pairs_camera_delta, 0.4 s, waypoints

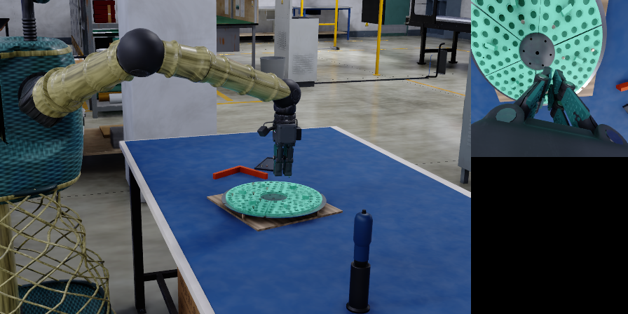R 142 38 1857, -2 96 27, -15 -27 95, 6. Base. Camera 646, 0 -96 -27

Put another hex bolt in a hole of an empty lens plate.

position x=+4 y=+9 z=-33 rotation rx=-0.3 ry=+28.3 rz=+7.1 grip=-1 | base forward=+0 left=+0 turn_left=+0.0
